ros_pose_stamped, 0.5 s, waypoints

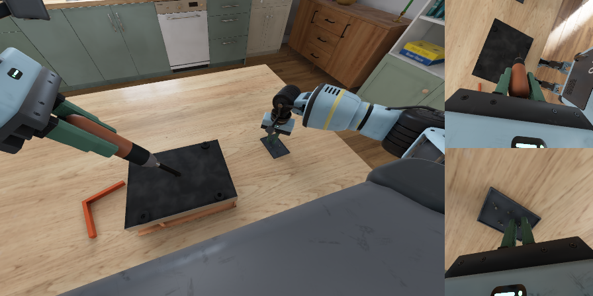R 533 -361 24, 0 0 -100, 65 76 -1, 12. L 386 96 365, 0 -44 -90, -98 -16 7, 32. Base. Head -18 53. Camera 180 -23 553, 57 -19 -80, -32 -95 0
right_pose: {position: {x: 0.5333, y: -0.3612, z: 0.0237}, orientation: {x: -0.349, y: -0.937, z: 0.002, w: 0.001}}
right_gripper: {position: 0.0117}
left_pose: {position: {x: 0.3864, y: 0.0957, z: 0.3646}, orientation: {x: 0.746, y: -0.626, z: 0.146, w: 0.173}}
left_gripper: {position: 0.0319}
base: {forward: 0.0000, left: 0.0000, turn_left: 0.000}
head: {pan: -0.321, tilt: 0.924}

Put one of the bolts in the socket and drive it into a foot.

right_pose: {position: {x: 0.5333, y: -0.3612, z: 0.0197}, orientation: {x: -0.350, y: -0.937, z: 0.002, w: 0.000}}
left_pose: {position: {x: 0.3867, y: 0.0966, z: 0.3647}, orientation: {x: 0.745, y: -0.629, z: 0.142, w: 0.171}}
left_gripper: {position: 0.0000}
base: {forward: -0.0001, left: 0.0003, turn_left: 0.000}
head: {pan: -0.318, tilt: 0.925}
